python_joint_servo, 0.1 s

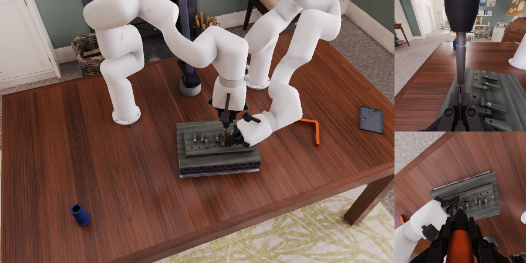R joints 19 3 18 102 -2 75 70, 457 -31 1058, 1 0 -100, -53 -85 0, 30. L joints -27 26 48 132 89 52 -151, 457 -6 903, 0 -97 -26, -100 0 0, 2. Camera 1114 -387 1861, -60 23 -77, 35 94 1
right.servo_j([0.340, 0.061, 0.318, 1.773, -0.026, 1.305, 1.225])
right.gripper.move(0.030)
left.servo_j([-0.469, 0.452, 0.831, 2.308, 1.556, 0.909, -2.629])
left.gripper.move(0.002)

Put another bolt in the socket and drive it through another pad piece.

right.servo_j([0.340, 0.059, 0.318, 1.781, -0.026, 1.297, 1.224])
right.gripper.move(0.000)
left.gripper.move(0.000)
